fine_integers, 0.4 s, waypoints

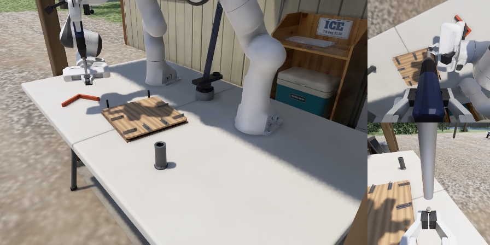R 546 -174 170, 36 90 -25, 93 -37 0, 2. L 550 -162 399, 0 -1 -100, -37 -93 0, 33. Camera 945 966 587, -56 -67 -48, -77 64 0
54635,-17415,16993,-17006,-11425,-13202,167,54977,-16222,39890,30810,-5878,31,3344

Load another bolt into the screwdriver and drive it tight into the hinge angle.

54641,-17465,17011,-17030,-11414,-13177,0,54982,-16213,39845,30897,-5405,31,0
